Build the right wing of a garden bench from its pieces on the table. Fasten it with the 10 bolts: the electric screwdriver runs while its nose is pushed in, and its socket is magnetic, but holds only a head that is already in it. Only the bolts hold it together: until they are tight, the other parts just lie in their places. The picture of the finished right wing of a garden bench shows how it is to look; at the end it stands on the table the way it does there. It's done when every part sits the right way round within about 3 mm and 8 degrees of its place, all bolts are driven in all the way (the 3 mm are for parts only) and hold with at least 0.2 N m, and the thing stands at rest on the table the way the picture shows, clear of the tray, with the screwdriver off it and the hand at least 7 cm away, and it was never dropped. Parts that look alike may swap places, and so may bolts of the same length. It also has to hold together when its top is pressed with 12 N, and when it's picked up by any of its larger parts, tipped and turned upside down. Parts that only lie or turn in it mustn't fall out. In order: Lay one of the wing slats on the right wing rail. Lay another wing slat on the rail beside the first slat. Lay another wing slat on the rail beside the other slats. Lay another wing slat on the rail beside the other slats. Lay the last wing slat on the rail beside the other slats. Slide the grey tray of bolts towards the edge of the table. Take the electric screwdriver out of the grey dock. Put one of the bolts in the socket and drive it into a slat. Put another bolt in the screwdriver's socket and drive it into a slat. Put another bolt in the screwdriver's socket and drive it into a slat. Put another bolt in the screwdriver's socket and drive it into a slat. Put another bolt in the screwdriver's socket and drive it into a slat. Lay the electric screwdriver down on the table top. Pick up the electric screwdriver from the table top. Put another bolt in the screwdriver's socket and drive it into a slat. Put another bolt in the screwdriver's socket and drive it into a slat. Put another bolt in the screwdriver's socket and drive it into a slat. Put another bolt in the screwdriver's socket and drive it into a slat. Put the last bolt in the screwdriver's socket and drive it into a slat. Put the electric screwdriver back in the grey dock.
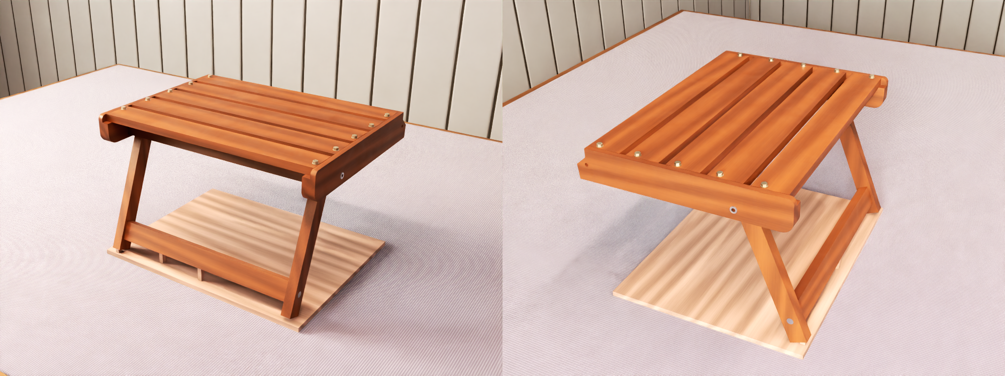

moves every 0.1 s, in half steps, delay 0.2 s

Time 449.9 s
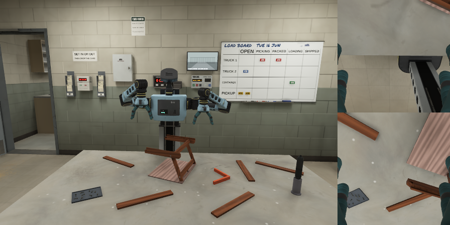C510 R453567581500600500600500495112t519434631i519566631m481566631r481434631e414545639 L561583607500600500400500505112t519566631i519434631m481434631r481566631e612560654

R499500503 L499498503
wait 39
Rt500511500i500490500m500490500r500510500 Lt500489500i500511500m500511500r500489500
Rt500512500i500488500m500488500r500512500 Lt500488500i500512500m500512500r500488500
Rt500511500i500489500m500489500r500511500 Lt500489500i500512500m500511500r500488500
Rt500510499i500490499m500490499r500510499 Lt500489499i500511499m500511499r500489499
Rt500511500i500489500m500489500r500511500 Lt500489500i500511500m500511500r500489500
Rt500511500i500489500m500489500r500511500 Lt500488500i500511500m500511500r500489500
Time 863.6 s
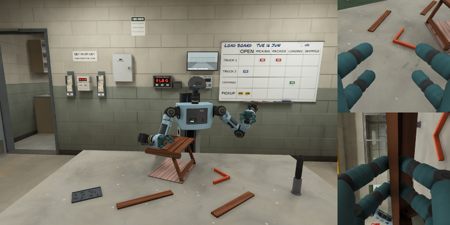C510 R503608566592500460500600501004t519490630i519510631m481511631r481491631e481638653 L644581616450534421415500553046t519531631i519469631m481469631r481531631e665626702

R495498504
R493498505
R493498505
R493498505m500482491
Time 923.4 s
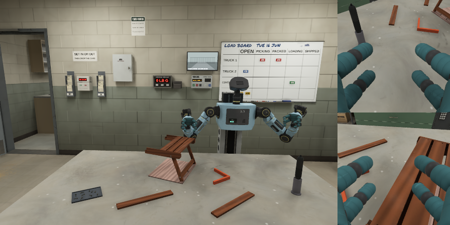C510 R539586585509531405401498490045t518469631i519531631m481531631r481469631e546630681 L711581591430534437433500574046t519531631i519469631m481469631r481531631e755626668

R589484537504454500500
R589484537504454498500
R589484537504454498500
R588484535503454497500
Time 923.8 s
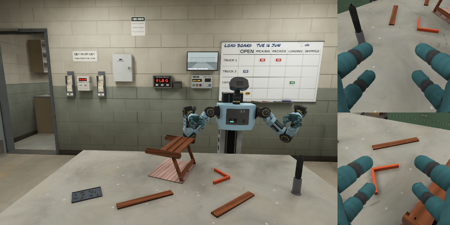C510 R555583591533534412406498465045t518469631i519531631m481531631r481469631e545629681 L711581591430534437433500574046t519531631i519469631m481469631r481531631e755626668

R586484534501454497500
R575486529501460497500
R562488524500466500500
R544490518499476498500
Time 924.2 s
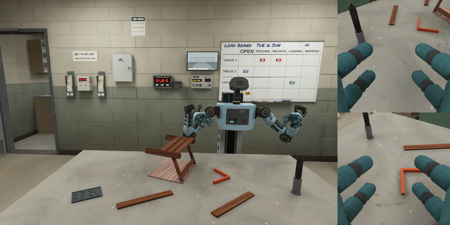C510 R570581597554534423418499442045t518469631i519531631m481531631r481469631e545628678 L711581591430534437433500574046t519531631i519469631m481469631r481531631e755626668

R530494514499484498500
hold
hold
hold
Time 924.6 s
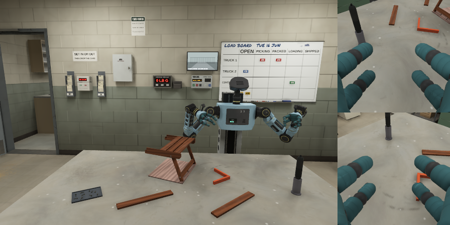C510 R576580599562534429425500434045t518469631i519531631m481531631r481469631e545628676 L711581591430534437433500574046t519531631i519469631m481469631r481531631e755626668

R501498502
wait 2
B500500499
B501500494
B501500484
B502500473
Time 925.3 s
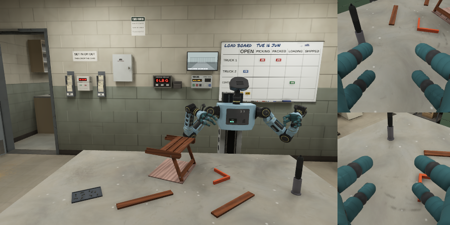C510 R576580599563534430425500434045t518469631i519531631m481531631r481469631e544628677 L711581591430534437433500574046t519531631i519469631m481469631r481531631e754626667

R499500503 B503501462
B505501453
B505501445
B506500437
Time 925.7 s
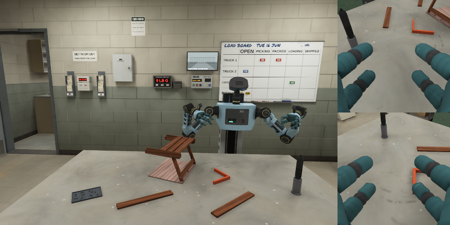C510 R566580606556534424419500441045t518469631i519531631m481531631r481469631e542628687 L700581585425534444440500580046t519531631i519469631m481469631r481531631e750626655

B506500431
B507501426
B507501423
B507501421
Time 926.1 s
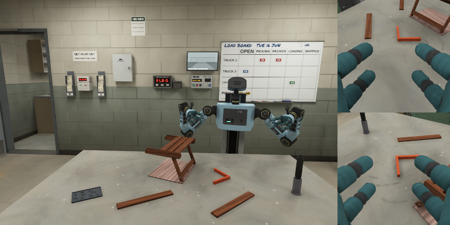C510 R548580621540534415409500458045t518469631i519531631m481531631r481469631e541628707 L676581575415534460457500590046t519531631i519469631m481469631r481531631e737626633

B507500421
B507500423
B507501426
B507501430
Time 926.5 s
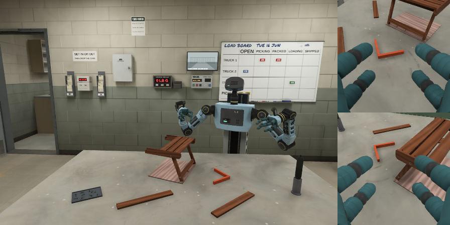C510 R531580645518534408402500480045t518469631i519531631m481531631r481469631e544628730 L644581569408534481480500598046t519531631i519469631m481469631r481531631e717626611

B506501436
B505500443
B504500451
B503500460
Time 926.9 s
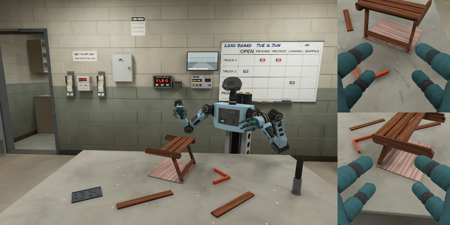C510 R521580667499534406400500501045t518469631i519531631m481531631r481469631e551628747 L616581570406534500500500600046t519531631i519469631m481469631r481531631e698626597

B503501470
B502501481
B501500492
hold
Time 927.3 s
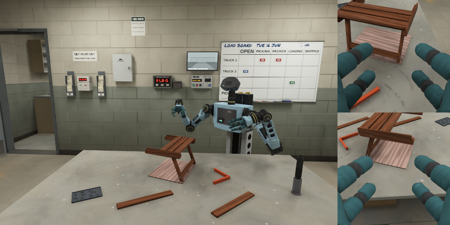C510 R518580681489534406401500512045t518469631i519531631m481531631r481469631e555628755 L601581574407534511511500599046t519531631i519469631m481469631r481531631e687626592

B500500499
B500500496
B500500494
B501500493
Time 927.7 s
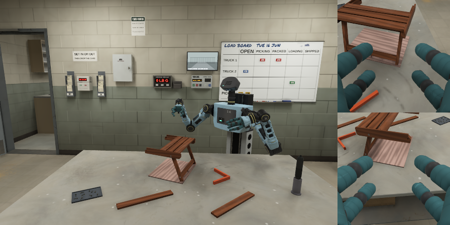C510 R518580682488534407401500513045t518469631i519531631m481531631r481469631e556628756 L600581574407534512512500599046t519531631i519469631m481469631r481531631e686626591

B501500492
B501500490
B501500489
B501501487
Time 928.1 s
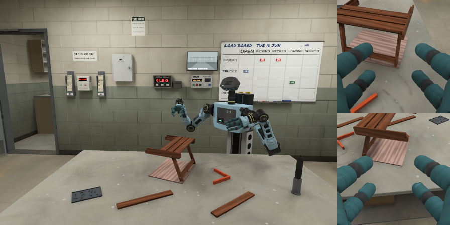C510 R517580685485534407401500516045t518469631i519531631m481531631r481469631e557628758 L597581575407534514515500599046t519531631i519469631m481469631r481531631e683626590

B501501486
B501500485
B502500485
B502500484
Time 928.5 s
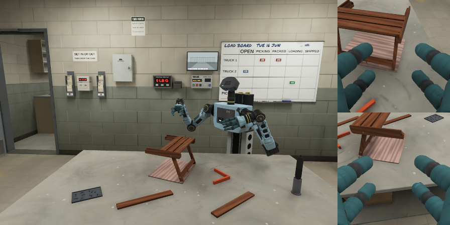C510 R517580689482534408402500519045t518469631i519531631m481531631r481469631e560628761 L592581577408534518519500598046t519531631i519469631m481469631r481531631e678626588

B501500483
B501500483
B502500483
B502500483
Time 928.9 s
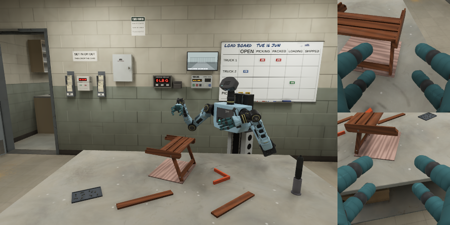C510 R516580696477534409403500524045t518469631i519531631m481531631r481469631e563628765 L585581579409534522523500597046t519531631i519469631m481469631r481531631e673626586

B501501482
B501501483
B502500483
B502500484
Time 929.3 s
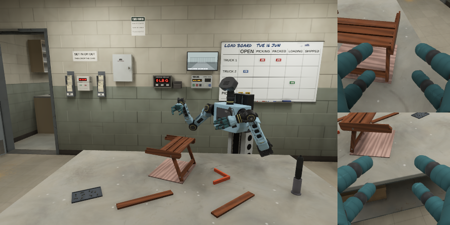C510 R516580702472534410404500529045t518469631i519531631m481531631r481469631e566628769 L579581582410534527529500596046t519531631i519469631m481469631r481531631e666626584

B501500484
B501500485
B501500487
B501500488
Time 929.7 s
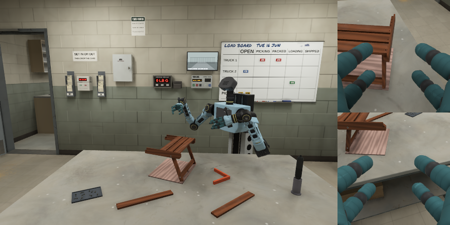C510 R516580708468534412406500534045t518469631i519531631m481531631r481469631e569628773 L573581585411534531533500594046t519531631i519469631m481469631r481531631e660626583

B501500489
B501500490
B501500491
B501501493
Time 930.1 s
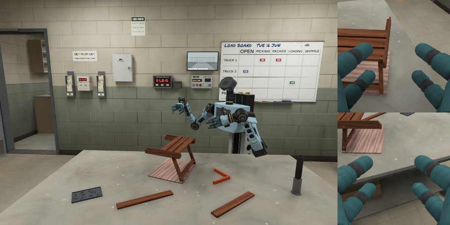C510 R516580712465534413407500537045t518469631i519531631m481531631r481469631e571628775 L569581587413534534537500593046t519531631i519469631m481469631r481531631e656626583

B501501495
B500500496
hold
hold
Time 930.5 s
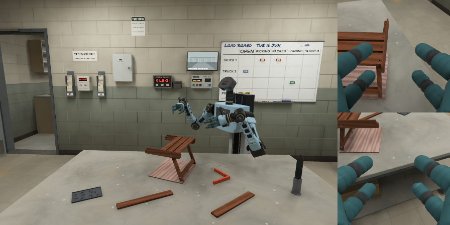C510 R516580714463534413408500539045t518469631i519531631m481531631r481469631e573628776 L566581588413534536538500592046t519531631i519469631m481469631r481531631e654626582

hold
hold
hold
hold
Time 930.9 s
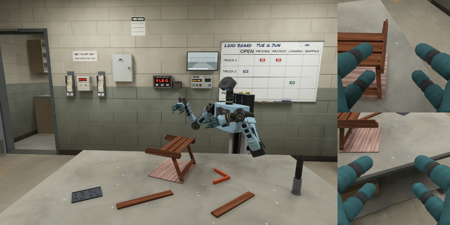C510 R516580715463534414408500540045t518469631i519531631m481531631r481469631e573628776 L566581589413534536539500592046t519531631i519469631m481469631r481531631e654626582

hold
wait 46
B500499494
B500497479
B501495462
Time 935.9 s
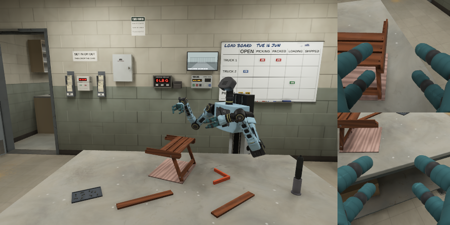C510 R516580716462534414408500540045t518469631i519531631m481531631r481469631e573628777 L566581589414534537539500592046t519531631i519469631m481469631r481531631e653626582

B501494451
B501493450
B501494459
B500497475
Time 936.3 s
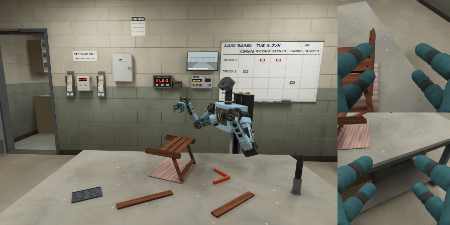C510 R519580735451534419414500552045t518469631i519531631m481531631r481469631e584628787 L551581603419534548551500586046t519531631i519469631m481469631r481531631e637626584

hold
hold
hold
hold
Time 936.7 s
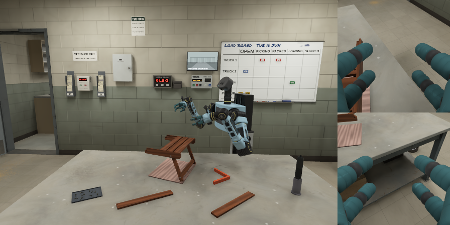C510 R521580741448534422417500556045t518469631i519531631m481531631r481469631e588628791 L547581608421534552555500584046t519531631i519469631m481469631r481531631e632626585

hold
hold
hold
hold
